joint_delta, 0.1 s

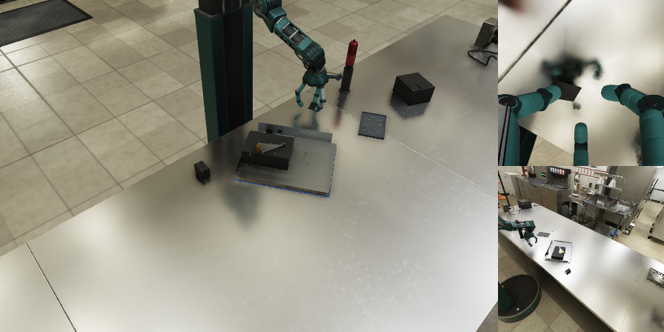R joints 1 3 71 33 -86 66, 358 43 32, 3 -9 -100, 30 -95 10, 59, tips 0 -37 152, 33 19 153, -33 19 153. Torso joints 841. Base. Camera 1154 -1002 932, -54 48 -69, 67 74 0

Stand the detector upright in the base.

R494498499497507505502t500498501i500500500m500500500 B500500500
